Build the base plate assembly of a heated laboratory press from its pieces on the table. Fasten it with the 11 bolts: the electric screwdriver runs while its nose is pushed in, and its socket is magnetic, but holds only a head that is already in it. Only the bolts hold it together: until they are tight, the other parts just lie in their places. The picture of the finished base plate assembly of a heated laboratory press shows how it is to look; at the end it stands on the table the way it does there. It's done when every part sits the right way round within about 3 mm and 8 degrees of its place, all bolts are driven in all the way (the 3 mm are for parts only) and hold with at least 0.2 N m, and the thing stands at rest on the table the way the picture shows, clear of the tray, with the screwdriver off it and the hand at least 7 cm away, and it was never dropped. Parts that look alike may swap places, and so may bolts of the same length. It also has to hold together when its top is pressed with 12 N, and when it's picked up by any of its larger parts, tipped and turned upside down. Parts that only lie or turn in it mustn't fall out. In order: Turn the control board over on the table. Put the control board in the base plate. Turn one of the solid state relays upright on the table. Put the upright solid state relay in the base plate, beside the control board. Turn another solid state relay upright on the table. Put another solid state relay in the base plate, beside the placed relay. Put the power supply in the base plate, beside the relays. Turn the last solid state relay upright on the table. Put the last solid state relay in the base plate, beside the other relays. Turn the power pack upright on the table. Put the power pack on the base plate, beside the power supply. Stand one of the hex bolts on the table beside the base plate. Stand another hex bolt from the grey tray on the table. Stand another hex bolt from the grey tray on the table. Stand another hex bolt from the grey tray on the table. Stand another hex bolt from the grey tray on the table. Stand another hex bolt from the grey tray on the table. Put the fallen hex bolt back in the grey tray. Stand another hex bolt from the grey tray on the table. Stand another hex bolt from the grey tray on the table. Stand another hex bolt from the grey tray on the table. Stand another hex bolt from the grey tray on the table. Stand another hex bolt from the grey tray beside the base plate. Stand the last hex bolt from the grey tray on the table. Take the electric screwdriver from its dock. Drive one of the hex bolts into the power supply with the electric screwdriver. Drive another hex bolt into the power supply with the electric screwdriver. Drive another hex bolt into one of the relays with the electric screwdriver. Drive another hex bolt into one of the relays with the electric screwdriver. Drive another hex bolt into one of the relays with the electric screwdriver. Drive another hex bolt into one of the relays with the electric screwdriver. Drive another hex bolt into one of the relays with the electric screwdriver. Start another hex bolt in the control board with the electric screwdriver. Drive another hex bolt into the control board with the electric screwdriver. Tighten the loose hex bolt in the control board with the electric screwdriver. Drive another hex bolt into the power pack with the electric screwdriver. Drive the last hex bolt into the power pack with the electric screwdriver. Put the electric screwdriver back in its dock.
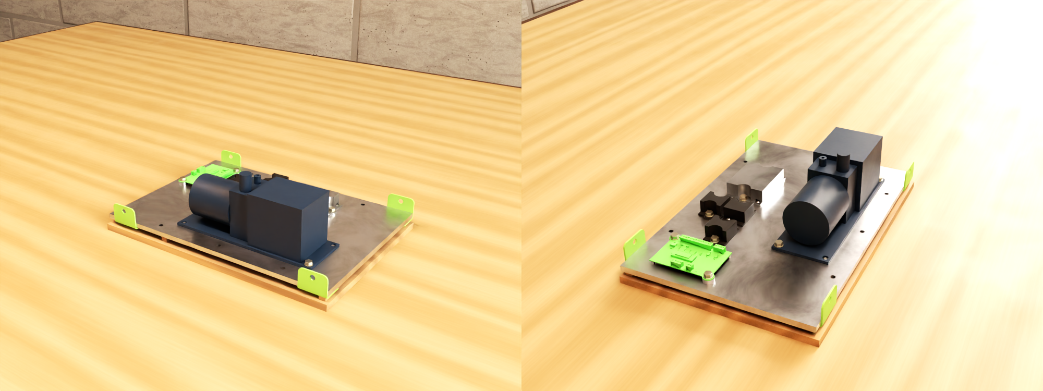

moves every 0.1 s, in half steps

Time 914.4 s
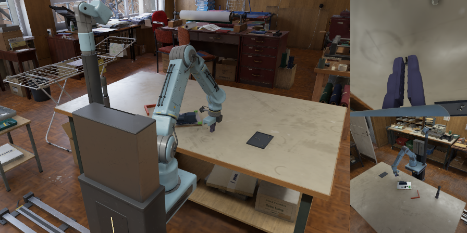C527 R547692583495600499562504578006e505580552

R448504521484474480500
R450504520486474479500
R451504522486474479500
R449502523488474479500
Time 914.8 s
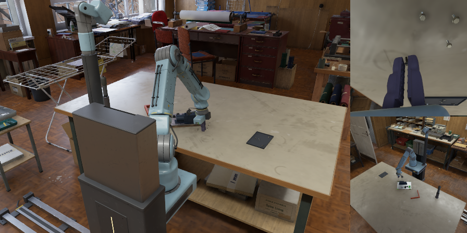C527 R535692588513598488545505589006e488582558

R449504523490474478500
R451506522490476478500
R454510521492476477500
R462512518493480481500
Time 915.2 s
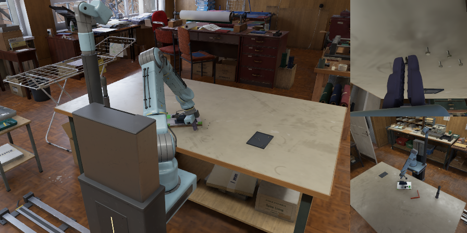C527 R524694594532594485528506596006e469586561

R472510512495486487500
R486508507497492492500
R492504503
hold
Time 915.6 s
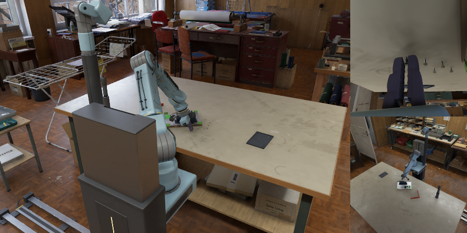C527 R520695595539591485521507597006e462589563

hold
hold
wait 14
R500502500504500499500
R500504500505500496500
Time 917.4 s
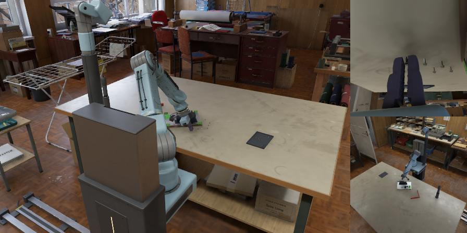C527 R520695595539591486522506597006e462589562

R500504500507500495500
R500506500509500495500
R500506500507500495500
R497506499503500497500
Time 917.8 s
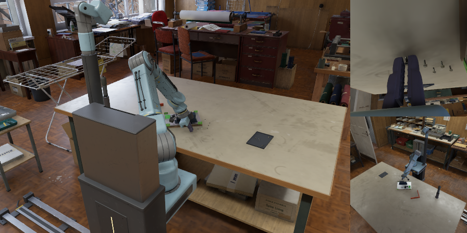C527 R520697595542590491522500598006e459590562

R500506500
R500504500
R500500500
hold
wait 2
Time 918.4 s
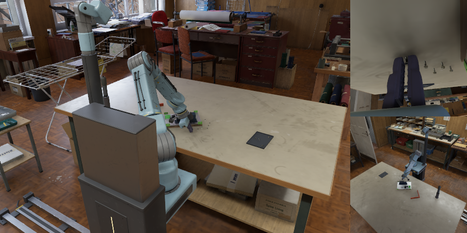C527 R520697595543590491522499598006e458590562

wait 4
R500500500500500500508
hold
hold
hold
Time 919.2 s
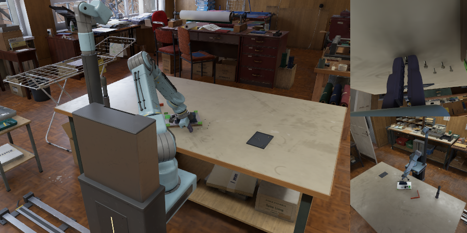C527 R520697595543590491522499598006e459590562

R500500500500500500514
R500500500500500500503
hold
hold
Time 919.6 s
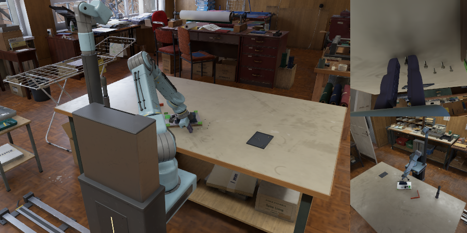C527 R520697595543590491522499598008e459590562

hold
hold
R500500500500500500504
hold
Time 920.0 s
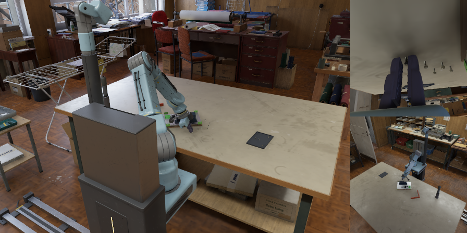C527 R520697595543590491522499598010e459590562

hold
R501498502
hold
R501488504
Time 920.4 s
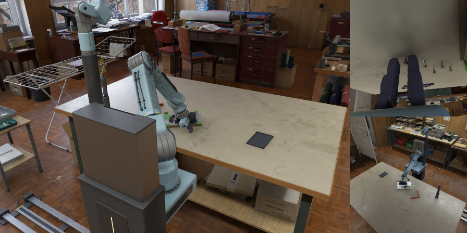C527 R520697595543590491522499598013e459590562

R501476504
R501472502
R500476500
R500484500
